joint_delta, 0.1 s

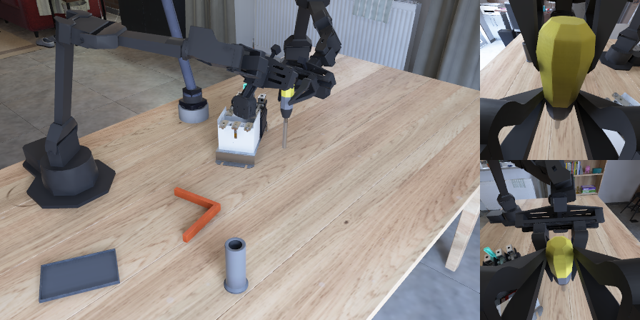R joints 34 16 82 59 58 101, 419 -51 261, -1 86 -50, 100 1 0, 30. L joints 44 29 70 58 48 105, 420 -48 210, 1 -87 -50, -100 0 -1, 30. Camera 1019 -832 664, -59 60 -54, 72 69 -1

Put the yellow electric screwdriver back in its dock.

R501500500500497499490 L499500501500500498489
